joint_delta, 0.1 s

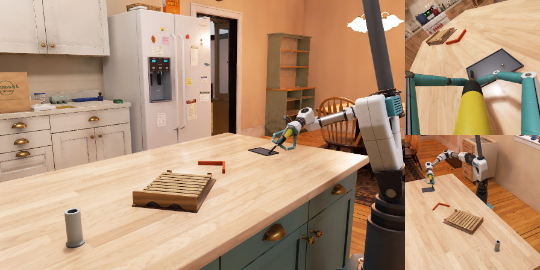R joints 88 75 -95 95 -31 50 -121, 613 -209 37, 22 83 -52, 37 -56 -74, 20, tips 0 -17 166, 15 7 166, -13 7 166. Torso joints 171. Base. Camera -199 1302 446, 65 -73 -20, -75 -66 -1

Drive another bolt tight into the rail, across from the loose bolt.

R504494500504489494514486t500523484i473482476m519488485
